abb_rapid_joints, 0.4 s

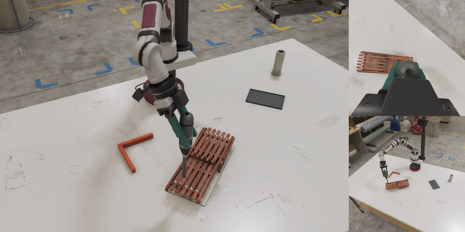R joints 29 35 76 10 71 -99, 500 -159 232, 38 27 -89, 61 -80 1, 35. Camera 1057 -483 827, -69 35 -63, 45 89 0
MoveAbsJ [29.0,34.8,76.0,9.7,71.2,-98.6], vmax, fine, tool0;
g_MoveTo 35.4;

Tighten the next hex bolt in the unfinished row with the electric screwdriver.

MoveAbsJ [29.7,35.8,75.4,9.9,71.2,-99.6], vmax, fine, tool0;
g_MoveTo 25.4;
